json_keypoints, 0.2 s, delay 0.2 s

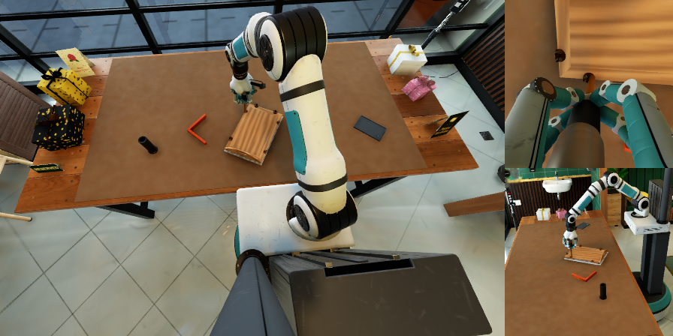R 661 158 127, 7 -6 -100, -16 98 -7, 20, tips 0 -22 144, 17 -8 141, 12 11 140, -8 14 141, -18 -5 142. Base. Camera -1 182 836, 38 -4 -92, -10 -100 0
{"arm": {"points": [652.5, 165.4, 246.2, 664.1, 138.7, 128.1, 657.7, 177.8, 125.3], "thumb": [0.0, -21.8, 143.5], "index": [17.1, -8.3, 141.3], "middle": [11.7, 10.9, 140.1], "ring": [-8.0, 13.7, 140.9], "little": [-17.7, -5.0, 142.0]}, "base": [0.0, 0.0, 0.000]}

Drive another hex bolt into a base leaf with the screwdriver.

{"arm": {"points": [651.5, 164.7, 247.1, 661.5, 145.1, 128.4, 657.6, 169.4, 126.7], "thumb": [-1.0, -2.5, 132.3], "index": [-4.4, 0.2, 126.2], "middle": [-2.7, -2.5, 127.6], "ring": [-0.4, -6.0, 126.9], "little": [8.8, -3.4, 123.1]}}
